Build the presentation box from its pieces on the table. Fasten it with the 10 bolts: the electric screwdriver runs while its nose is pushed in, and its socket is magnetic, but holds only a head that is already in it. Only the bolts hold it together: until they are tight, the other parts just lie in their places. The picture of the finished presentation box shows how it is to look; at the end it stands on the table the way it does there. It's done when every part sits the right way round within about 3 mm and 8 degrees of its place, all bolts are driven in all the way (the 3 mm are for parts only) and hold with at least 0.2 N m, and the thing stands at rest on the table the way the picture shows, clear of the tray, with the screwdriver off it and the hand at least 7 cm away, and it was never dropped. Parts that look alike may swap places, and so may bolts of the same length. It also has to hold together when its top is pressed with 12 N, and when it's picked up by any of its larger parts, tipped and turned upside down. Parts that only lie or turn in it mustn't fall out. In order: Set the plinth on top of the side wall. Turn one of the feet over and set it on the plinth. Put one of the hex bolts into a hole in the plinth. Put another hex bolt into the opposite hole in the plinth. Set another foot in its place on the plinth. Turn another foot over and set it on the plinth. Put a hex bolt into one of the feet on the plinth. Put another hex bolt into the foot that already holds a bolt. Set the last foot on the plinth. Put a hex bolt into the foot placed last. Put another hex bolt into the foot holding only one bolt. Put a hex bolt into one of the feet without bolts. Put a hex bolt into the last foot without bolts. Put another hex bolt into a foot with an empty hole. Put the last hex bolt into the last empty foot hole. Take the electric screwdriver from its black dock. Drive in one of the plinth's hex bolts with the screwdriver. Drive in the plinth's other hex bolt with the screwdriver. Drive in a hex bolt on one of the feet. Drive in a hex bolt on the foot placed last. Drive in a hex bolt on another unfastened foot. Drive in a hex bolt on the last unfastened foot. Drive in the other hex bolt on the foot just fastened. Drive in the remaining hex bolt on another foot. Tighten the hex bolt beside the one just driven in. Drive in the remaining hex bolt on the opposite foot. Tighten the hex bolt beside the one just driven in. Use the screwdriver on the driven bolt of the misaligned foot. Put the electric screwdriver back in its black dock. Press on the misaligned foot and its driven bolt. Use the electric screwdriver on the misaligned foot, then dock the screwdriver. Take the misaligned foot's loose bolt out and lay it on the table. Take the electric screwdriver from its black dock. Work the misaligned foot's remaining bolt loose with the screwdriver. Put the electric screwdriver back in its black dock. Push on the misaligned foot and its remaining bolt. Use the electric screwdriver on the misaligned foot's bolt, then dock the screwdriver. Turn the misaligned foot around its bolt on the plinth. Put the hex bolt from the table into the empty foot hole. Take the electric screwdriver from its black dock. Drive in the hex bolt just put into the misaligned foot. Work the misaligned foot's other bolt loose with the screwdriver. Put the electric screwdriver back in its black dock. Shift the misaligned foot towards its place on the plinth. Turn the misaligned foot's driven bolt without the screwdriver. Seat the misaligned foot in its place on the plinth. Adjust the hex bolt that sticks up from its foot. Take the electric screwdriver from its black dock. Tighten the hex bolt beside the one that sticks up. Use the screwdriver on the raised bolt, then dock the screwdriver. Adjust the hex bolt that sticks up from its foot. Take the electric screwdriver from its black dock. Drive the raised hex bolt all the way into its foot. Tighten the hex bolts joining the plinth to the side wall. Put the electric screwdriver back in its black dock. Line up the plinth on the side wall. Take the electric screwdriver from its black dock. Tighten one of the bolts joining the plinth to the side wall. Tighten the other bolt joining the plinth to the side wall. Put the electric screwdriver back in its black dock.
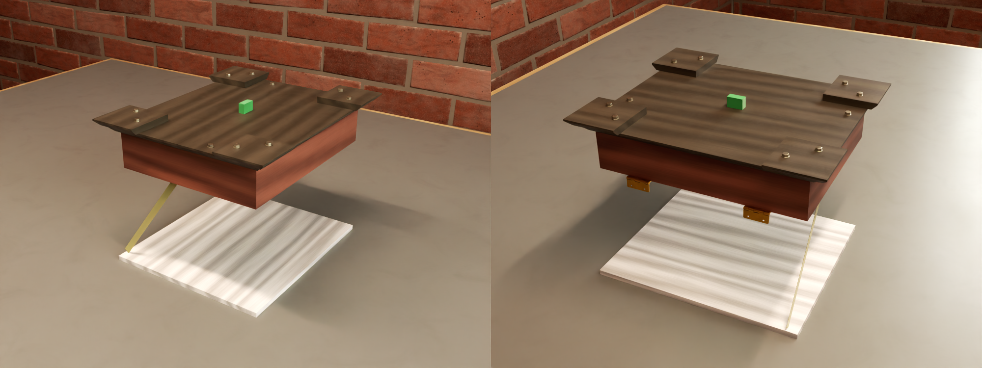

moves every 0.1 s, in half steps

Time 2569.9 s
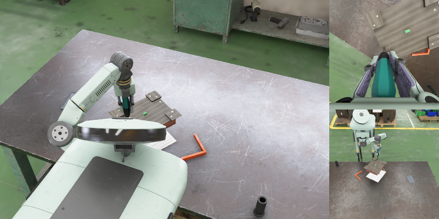C544 R453778547499600500597501524027e401753484

hold
hold
hold
hold
